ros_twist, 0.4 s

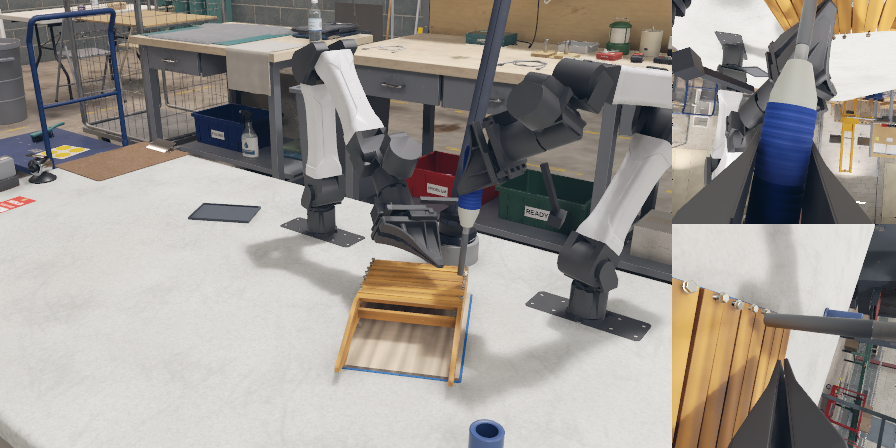R 221 100 105, 53 68 -51, 17 50 85, 3. L 191 134 234, 6 -88 -46, 100 2 9, 37. Camera 1151 657 618, -71 -59 -38, -64 77 -2

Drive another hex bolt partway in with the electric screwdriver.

right_twist: {linear: {x: -0.001, y: 0.000, z: 0.000}, angular: {x: 0.00, y: 0.00, z: 0.00}}
right_gripper: {position: 0.002}
left_twist: {linear: {x: -0.015, y: 0.005, z: 0.014}, angular: {x: -0.02, y: -0.09, z: 0.00}}
left_gripper: {position: 0.027}
